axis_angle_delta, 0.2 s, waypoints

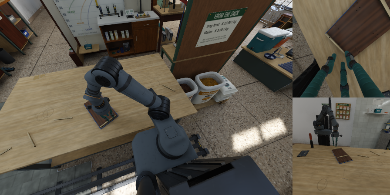R 382 338 82, 0 1 -100, 89 45 0, 36. Base. Camera 8 148 805, 54 -16 -83, -29 -96 0

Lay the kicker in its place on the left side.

position: 0.2 -0.9 0.7; rotation: -0.73 0.33 0.59 0.8; gripper: 5.6
base: 0.0 0.1 0.0
